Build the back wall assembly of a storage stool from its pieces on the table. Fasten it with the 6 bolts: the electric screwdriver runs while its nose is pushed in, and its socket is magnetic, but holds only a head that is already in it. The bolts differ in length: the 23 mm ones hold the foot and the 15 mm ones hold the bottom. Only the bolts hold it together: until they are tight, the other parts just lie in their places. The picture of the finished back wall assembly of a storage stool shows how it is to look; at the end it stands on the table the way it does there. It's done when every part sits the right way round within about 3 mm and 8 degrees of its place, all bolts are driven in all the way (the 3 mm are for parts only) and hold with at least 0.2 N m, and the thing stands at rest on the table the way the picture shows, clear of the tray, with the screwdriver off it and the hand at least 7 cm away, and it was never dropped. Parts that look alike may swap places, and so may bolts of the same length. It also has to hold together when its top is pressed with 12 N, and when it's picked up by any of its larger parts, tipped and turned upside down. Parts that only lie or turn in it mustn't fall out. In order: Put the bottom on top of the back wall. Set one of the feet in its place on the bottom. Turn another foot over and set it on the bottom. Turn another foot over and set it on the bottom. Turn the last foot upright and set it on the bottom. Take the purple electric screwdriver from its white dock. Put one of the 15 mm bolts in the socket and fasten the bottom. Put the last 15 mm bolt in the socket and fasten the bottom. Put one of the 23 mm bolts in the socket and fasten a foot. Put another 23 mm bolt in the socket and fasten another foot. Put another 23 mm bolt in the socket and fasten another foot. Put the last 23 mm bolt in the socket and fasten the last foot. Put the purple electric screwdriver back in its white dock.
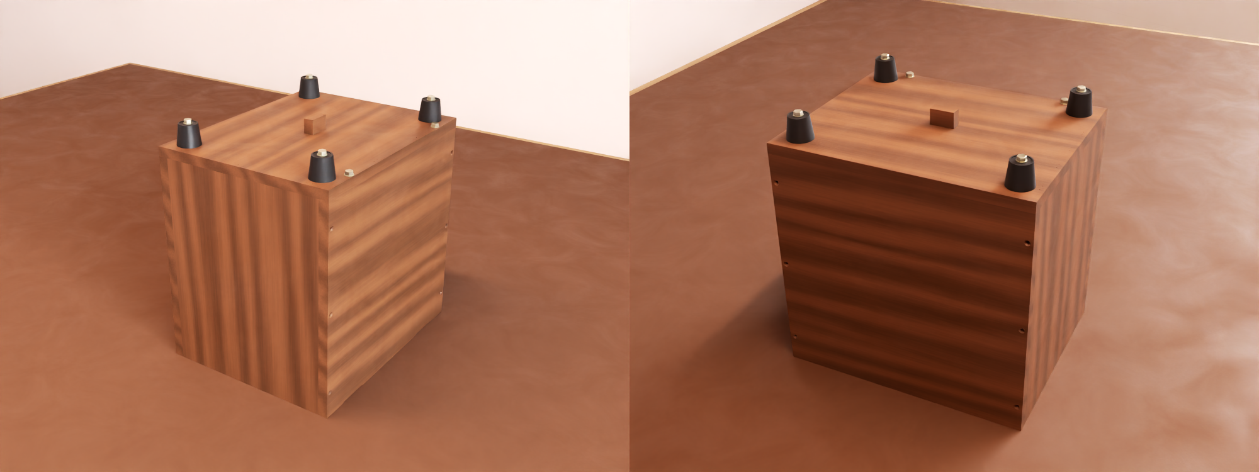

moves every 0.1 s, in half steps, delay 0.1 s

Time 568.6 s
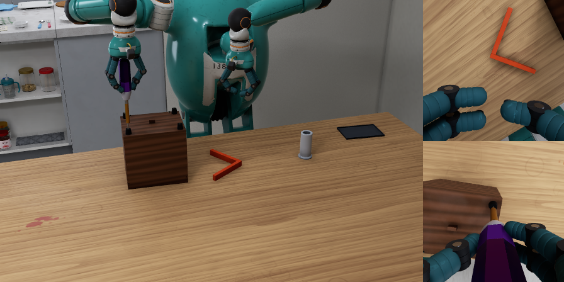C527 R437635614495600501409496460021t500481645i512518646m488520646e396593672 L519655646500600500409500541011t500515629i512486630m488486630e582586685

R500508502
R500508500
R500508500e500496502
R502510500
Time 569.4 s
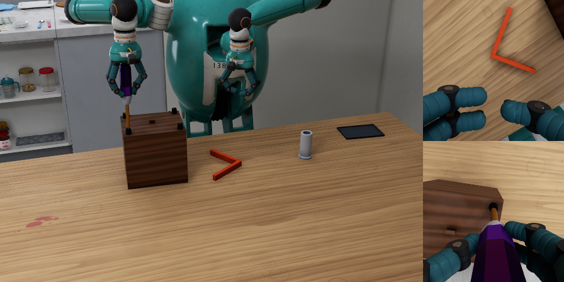C527 R437638614495600501409496460021t500481645i512518646m488520646e396593672 L519655646500600500409500541011t500515629i512486630m488486630e582586685

R498510500
R498510500
hold
hold
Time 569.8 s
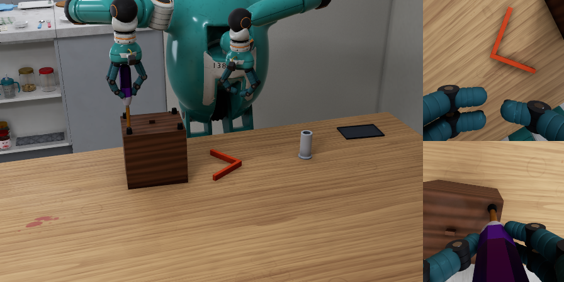C527 R437639614495600501409496460020t500481645i512518646m488520646e396594672 L519655646500600500409500541011t500515629i512486630m488486630e582586685

hold
hold
R498510502
hold
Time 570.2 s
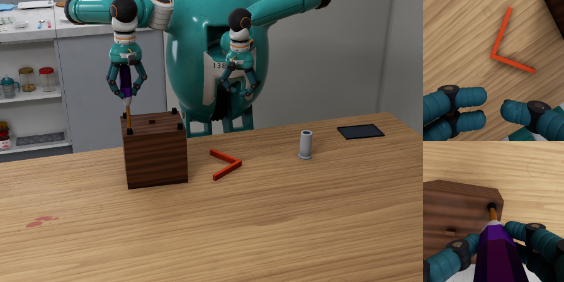C527 R437639614496600500409496460021t500481645i512518646m488520646e396594672 L519655646500600500409500541011t500515629i512486630m488486630e582586685

R500510500
hold
hold
hold
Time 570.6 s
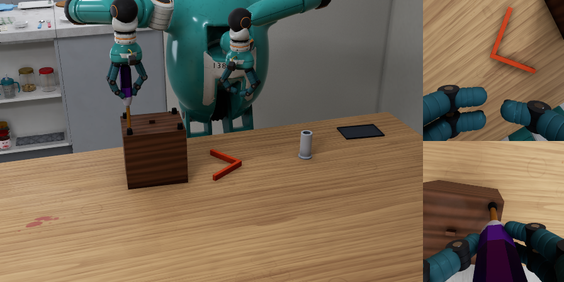C527 R437639614496600500409496460021t500481645i512518646m488520646e396594672 L519655646500600500409500541011t500515629i512486630m488486630e582586685

hold
hold
hold
hold
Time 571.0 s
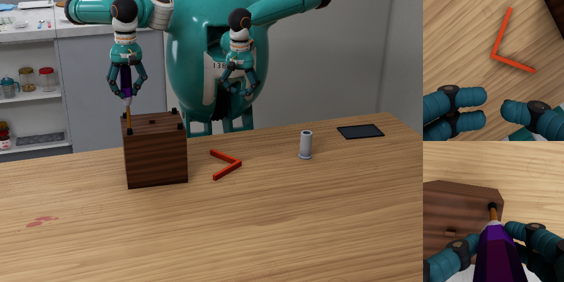C527 R437639614496600500409496460021t500481645i512518646m488520646e396594672 L519655646500600500409500541011t500515629i512486630m488486630e582586685

hold
hold
hold
hold
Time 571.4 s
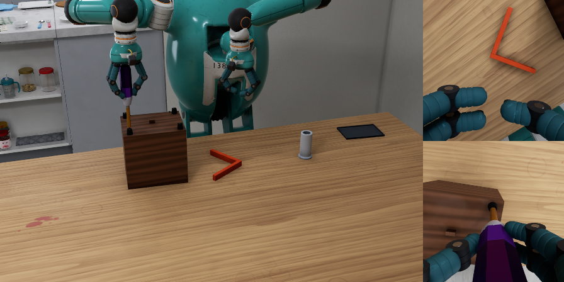C527 R437639614496600500409496460021t500481645i512518646m488520646e396594672 L519655646500600500409500541011t500515629i512486630m488486630e582586685

hold
hold
hold
hold
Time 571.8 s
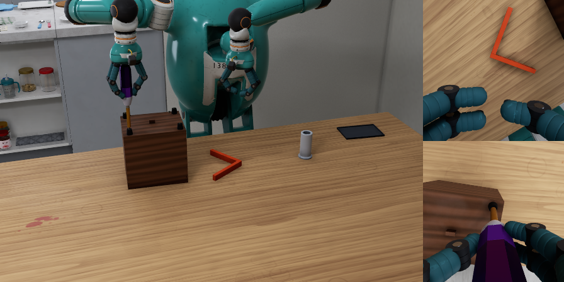C527 R437639614496600500409496460021t500481645i512518646m488520646e396594672 L519655646500600500409500541011t500515629i512486630m488486630e582586685

hold
hold
hold
hold
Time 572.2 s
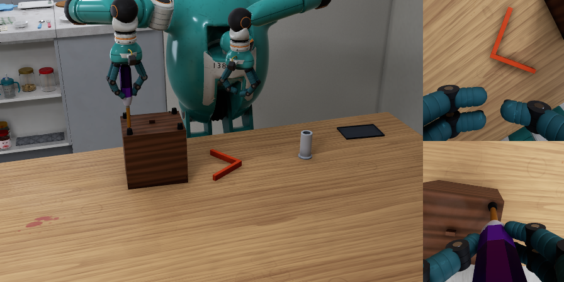C527 R437639614496600500409496460021t500481645i512518646m488520646e396594672 L519655646500600500409500541011t500515629i512486630m488486630e582586685

hold
hold
hold
hold
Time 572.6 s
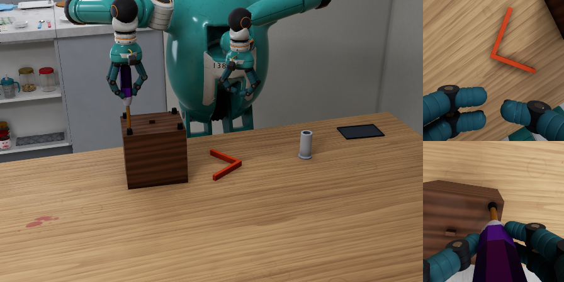C527 R437639614496600500409496460021t500481645i512518646m488520646e396594672 L519655646500600500409500541011t500515629i512486630m488486630e582586685

R498506502
R498502502
R498498500
R498498500
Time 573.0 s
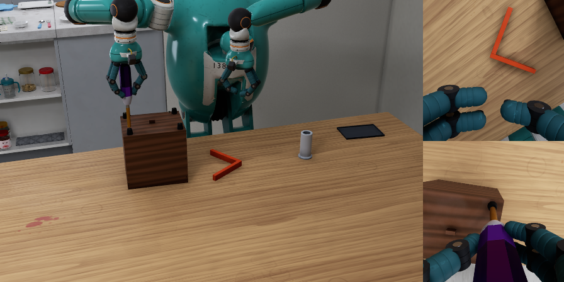C527 R437638614495600500409496460021t500481645i512518646m488520646e396594672 L519655646500600500409500541011t500515629i512486630m488486630e582586685

R498498500
hold
hold
hold
hold
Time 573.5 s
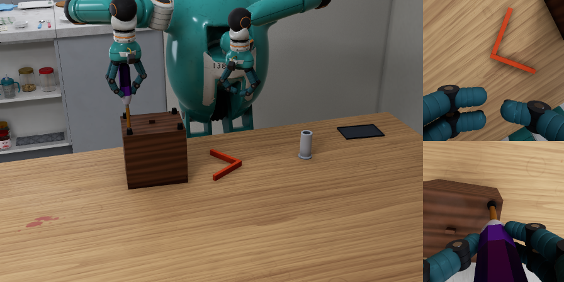C527 R437638614495600501409496460021t500481645i512518646m488520646e396593672 L519655646500600500409501541011t500515629i512486630m488486630e582586685

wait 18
R500498500
R500494500
R500492500
R502490500
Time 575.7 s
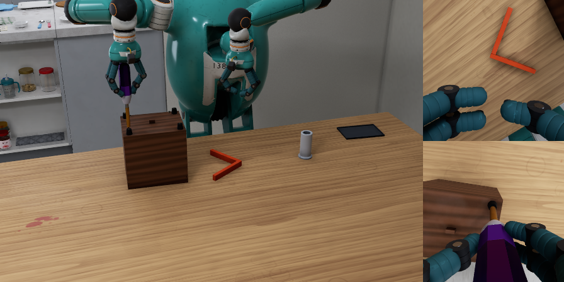C527 R437637614495600501409496460021t500481645i512518646m488520646e396593672 L519655646500600500409500541011t500515629i512486630m488486630e582586685

hold
R500496500
hold
hold
hold
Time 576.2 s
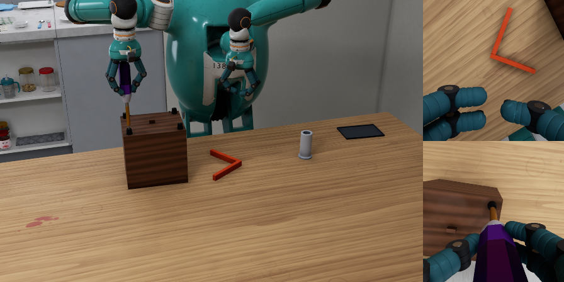C527 R437636614495600501409496460021t500481645i512518646m488520646e396593672 L519655646500600500409500541011t500515629i512486630m488486630e582586685

hold
hold
hold
Rm500476490
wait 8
R500498502
R498498502
R496500499
R496502499
R498506500
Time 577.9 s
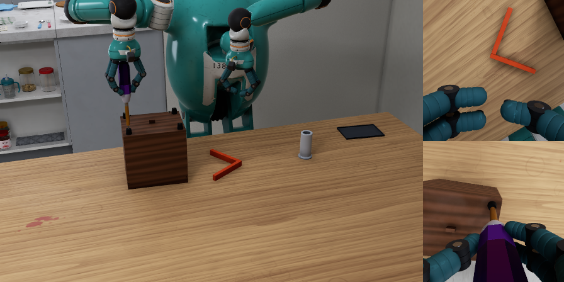C527 R437637614495600501409496460021t500481645i512518646m488520646e396593672 L519655646500600500409500541011t500515629i512486630m488486630e582586685

R498508502
R500510500
R500510500
R500512500
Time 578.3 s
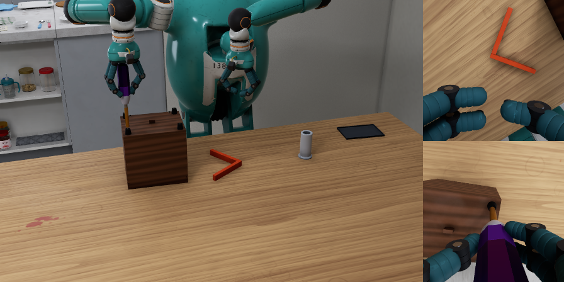C527 R436638614495600501409496460021t500481645i512518646m488520646e395593673 L519655646500600500409500541011t500515629i512486630m488486630e582586685

R500512500
hold
hold
hold
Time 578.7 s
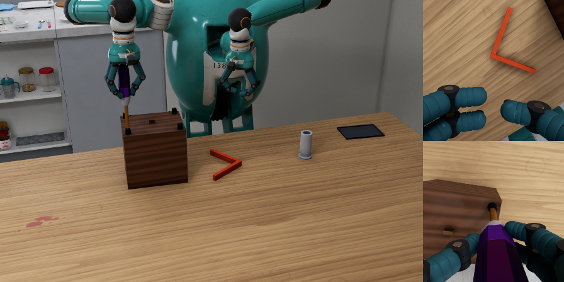C527 R436639614495600501409496460021t500481645i512518646m488520646e395594673 L519655646500600500409500541011t500515629i512486630m488486630e582586685

hold
R500510502
hold
R500508500
